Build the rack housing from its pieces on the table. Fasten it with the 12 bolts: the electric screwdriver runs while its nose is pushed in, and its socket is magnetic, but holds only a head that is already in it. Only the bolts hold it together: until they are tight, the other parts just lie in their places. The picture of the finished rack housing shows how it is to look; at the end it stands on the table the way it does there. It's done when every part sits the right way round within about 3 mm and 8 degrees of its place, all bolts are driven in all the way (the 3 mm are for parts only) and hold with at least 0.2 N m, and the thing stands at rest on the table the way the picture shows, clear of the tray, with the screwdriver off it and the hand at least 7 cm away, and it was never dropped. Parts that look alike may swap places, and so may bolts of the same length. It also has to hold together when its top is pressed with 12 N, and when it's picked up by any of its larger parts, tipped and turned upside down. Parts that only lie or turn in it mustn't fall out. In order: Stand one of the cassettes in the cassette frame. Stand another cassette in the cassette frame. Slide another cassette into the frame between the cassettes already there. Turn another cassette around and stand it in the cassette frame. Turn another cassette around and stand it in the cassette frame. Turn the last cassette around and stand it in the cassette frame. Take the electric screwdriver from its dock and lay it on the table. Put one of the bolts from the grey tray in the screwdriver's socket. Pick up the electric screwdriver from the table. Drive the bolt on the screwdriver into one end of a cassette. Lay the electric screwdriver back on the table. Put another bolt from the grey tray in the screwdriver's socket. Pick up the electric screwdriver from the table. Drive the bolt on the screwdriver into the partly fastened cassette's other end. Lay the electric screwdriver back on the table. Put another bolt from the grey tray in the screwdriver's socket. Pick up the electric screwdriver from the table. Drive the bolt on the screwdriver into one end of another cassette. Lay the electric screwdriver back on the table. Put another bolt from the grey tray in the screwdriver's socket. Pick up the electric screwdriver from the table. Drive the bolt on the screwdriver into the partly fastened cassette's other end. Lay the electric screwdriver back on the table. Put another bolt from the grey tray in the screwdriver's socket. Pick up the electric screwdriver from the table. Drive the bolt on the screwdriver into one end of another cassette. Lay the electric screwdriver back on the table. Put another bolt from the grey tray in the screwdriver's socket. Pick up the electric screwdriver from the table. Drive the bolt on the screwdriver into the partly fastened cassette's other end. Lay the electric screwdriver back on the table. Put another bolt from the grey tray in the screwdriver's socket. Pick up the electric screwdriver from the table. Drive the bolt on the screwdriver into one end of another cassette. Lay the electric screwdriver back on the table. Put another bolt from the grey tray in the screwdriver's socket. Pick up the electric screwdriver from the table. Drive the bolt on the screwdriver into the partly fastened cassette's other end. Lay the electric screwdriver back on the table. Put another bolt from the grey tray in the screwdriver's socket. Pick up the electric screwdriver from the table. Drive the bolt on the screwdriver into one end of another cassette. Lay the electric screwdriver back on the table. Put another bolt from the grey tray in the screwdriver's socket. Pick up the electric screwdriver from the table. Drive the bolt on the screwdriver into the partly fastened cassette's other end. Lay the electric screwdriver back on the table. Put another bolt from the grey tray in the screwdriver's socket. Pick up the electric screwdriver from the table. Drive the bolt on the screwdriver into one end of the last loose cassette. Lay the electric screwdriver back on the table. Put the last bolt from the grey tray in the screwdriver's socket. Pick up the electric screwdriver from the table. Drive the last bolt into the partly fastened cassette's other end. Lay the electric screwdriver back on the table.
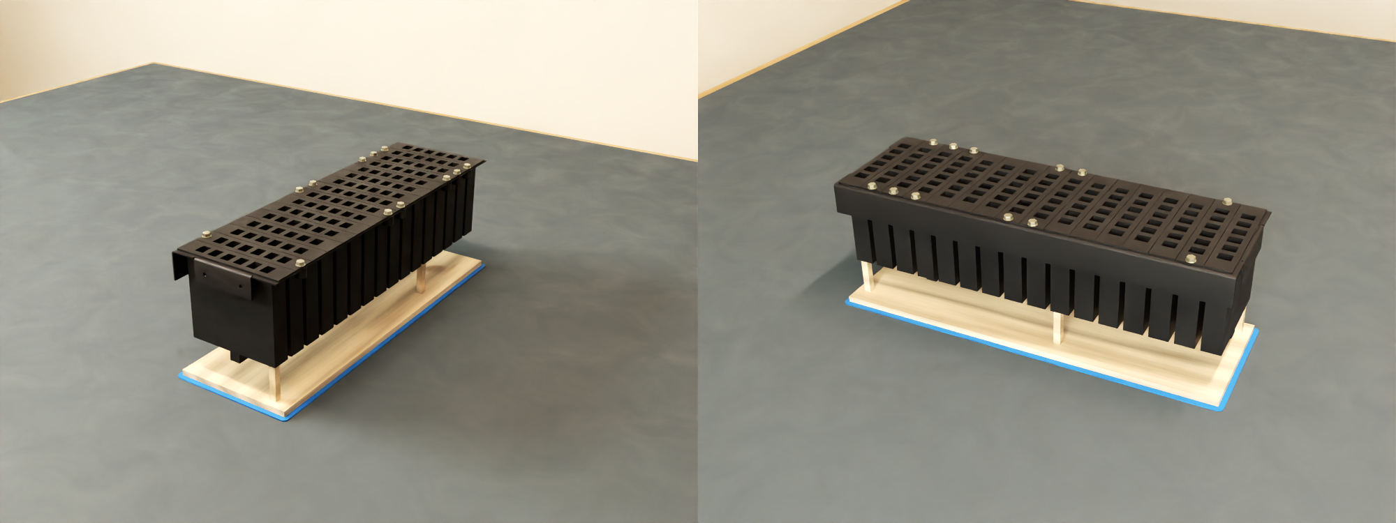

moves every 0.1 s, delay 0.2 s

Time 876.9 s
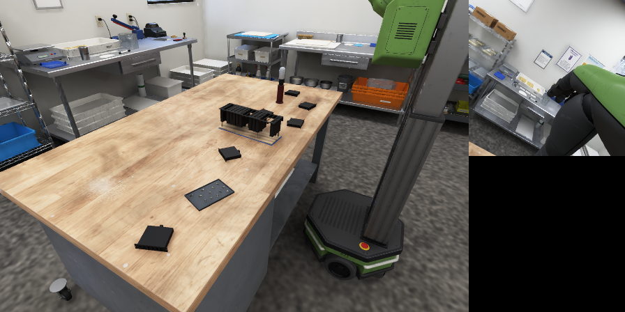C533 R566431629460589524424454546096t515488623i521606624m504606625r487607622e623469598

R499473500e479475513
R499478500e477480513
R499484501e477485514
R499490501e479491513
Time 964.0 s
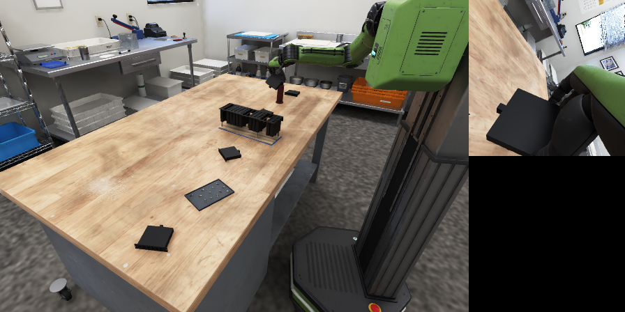C533 R555593593529580552436476573049t515503624i515589625m506545563r490543556e632563556

R490455519513488483500
R492455519513489483500
R494456518512490483500
R497462515511492485500
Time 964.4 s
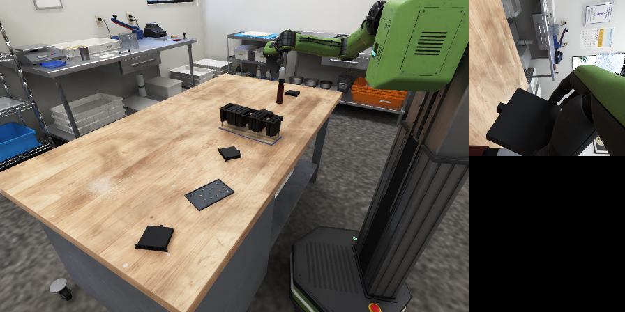C533 R551573602535561571418483555049t515503624i515589625m506545563r490543556e627556561

R499469511509494488500
R500477507507496491500
R500485504505497495500
R500492501
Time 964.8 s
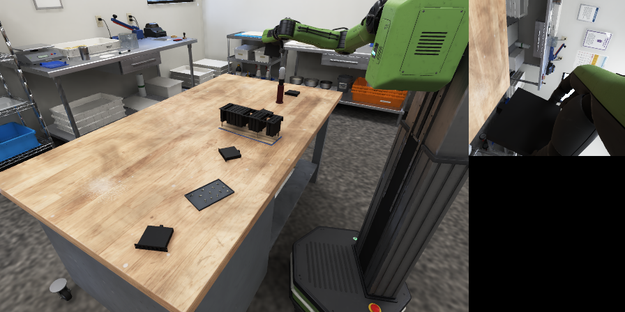C533 R549557608538542582410494544049t515503624i515589625m506545563r490543556e625550563

R500497500501500499500
hold
hold
hold
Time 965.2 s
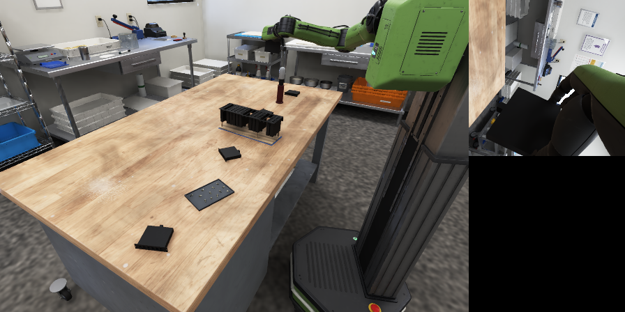C533 R549554609538538584409496542049t515503624i515589625m506545563r490543556e625548564

R499500499500500500500 B500500503
R496499497499499500500 B500500510
R491498494499497500500 B500500519
R487498491499495500500 B500500527
R485498489498495500500 B500500535
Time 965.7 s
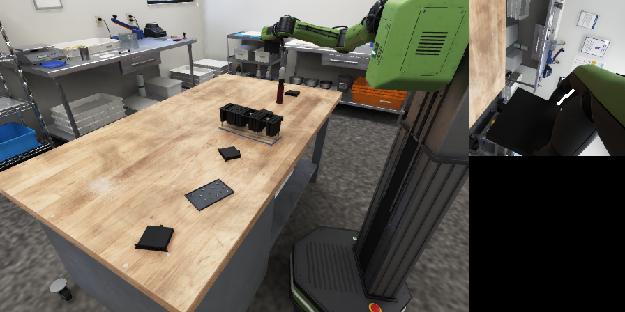C533 R547554608536539585409496541049t515503624i515589625m506545563r490543556e623549564

R485498489498495500500 B500500543
R485498489498494500500 B500500550
R486498488499494500500 B500500556
R487498488499495501500 B500500562
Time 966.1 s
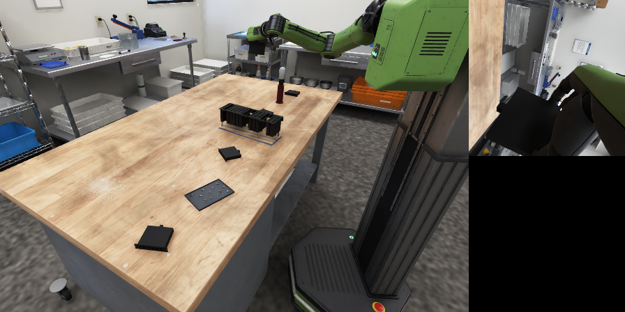C533 R524554594521541589403497524049t515503624i515589625m506545563r490543556e606554559

R489498489499496500500 B500500568
R490498489499496500500 B500500572
R492499489499496500500 B500500576
R494499490499497500500 B500500579
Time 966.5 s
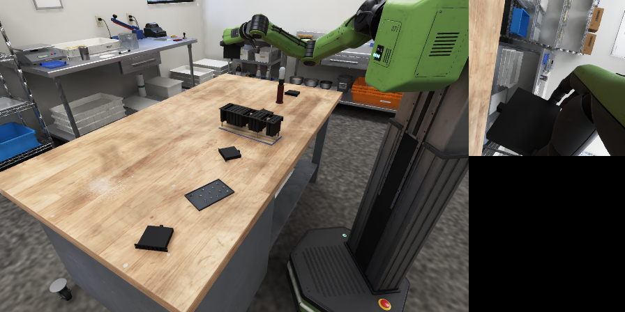C533 R493553567497543590400497498049t515503624i515589625m506545563r490543556e581559549

R495499491499497500500 B500500582
R496499493 B500500583
R498499495500498500500 B500500583
R500499497 B500500584
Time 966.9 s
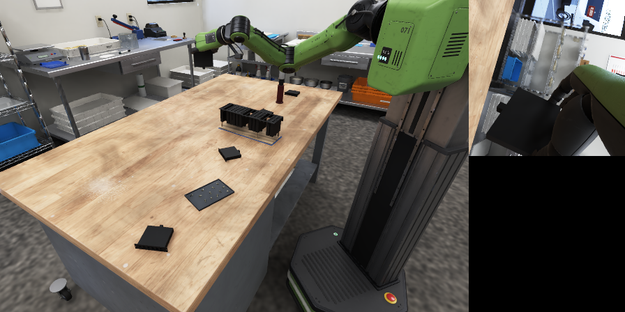C533 R464553526472545585405497470049t515503624i515589625m506545563r490543556e554562530

B500500582
R501499500 B500500580
R501500503500501500500 B500500577
R501500506500502500500 B500500574
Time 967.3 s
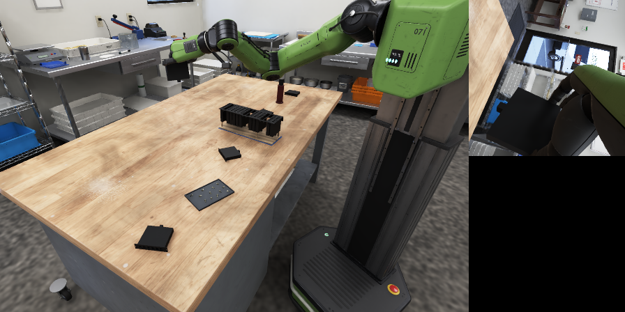C533 R448553480451545575416497446049t515503624i515589625m506545563r490543556e534563506

R501500508500502500500 B500500569
R501500509500503501500 B500500563
R501500512501503501500 B500500558
R500500513501504501500 B500500552
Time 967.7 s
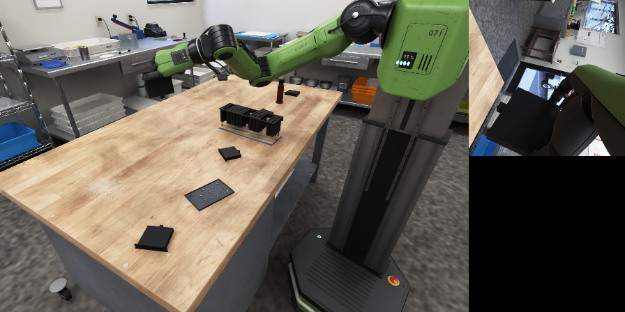C533 R443553440437544564428497431049t515503624i515589625m506545563r490543556e521562485

R500501514501504501500 B500500544
R499500516500505501500 B500500537
R498501517500505501500 B500500529
R497501517501505502500 B500500521
